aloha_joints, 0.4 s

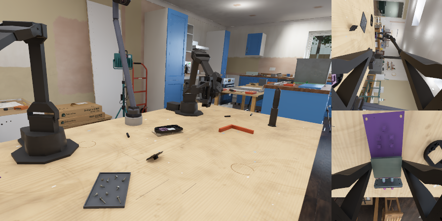R joints -50 0 120 4 59 29, 279 -712 79, 7 1 -100, 98 16 7, 51. L joints 33 15 113 111 65 137, 372 65 217, 0 -100 -1, 0 -1 100, 52. Camera 836 -689 337, -64 74 -23, 75 66 4
[0.572, 0.260, 1.971, 1.939, 1.127, 2.398, 0.79, -0.874, -0.008, 2.086, 0.071, 1.033, 0.499, 0.77]

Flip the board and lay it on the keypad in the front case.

[0.572, 0.260, 1.971, 1.939, 1.127, 2.398, 0.80, -0.720, -0.012, 2.065, 0.263, 1.051, 0.681, 0.62]
